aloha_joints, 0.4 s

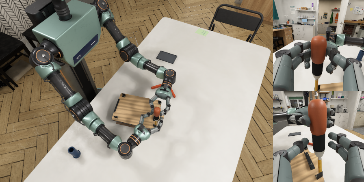R joints 44 13 44 99 -88 -3, 665 -136 211, 19 98 -2, 98 -19 1, 44, tips 0 -31 145, 12 30 147, -12 30 147. L joints 46 -13 48 79 -72 5, 666 -124 258, 15 -99 0, -99 -15 0, 27, tips 0 22 145, 12 -22 146, -12 -22 146. Torso joints 671. Base. Camera 829 -524 1088, -32 46 -83, 86 51 -5
[0.799, -0.236, 0.841, 1.380, -1.260, 0.084, 0.22, 0.000, 0.022, 0.145, 0.012, -0.022, 0.146, -0.012, -0.022, 0.146, 0.766, 0.225, 0.761, 1.719, -1.541, -0.046, 0.35, 0.000, -0.031, 0.145, 0.012, 0.030, 0.147, -0.012, 0.030, 0.147, 0.671, 0.000, 0.000, 0.000]

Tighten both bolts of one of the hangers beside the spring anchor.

[0.802, -0.233, 0.822, 1.388, -1.258, 0.068, 0.10, 0.000, -0.010, 0.130, 0.012, 0.005, 0.134, -0.012, 0.003, 0.135, 0.773, 0.224, 0.739, 1.717, -1.543, -0.061, 0.26, 0.000, -0.025, 0.145, 0.012, 0.023, 0.147, -0.012, 0.023, 0.147, 0.671, 0.000, 0.000, 0.000]
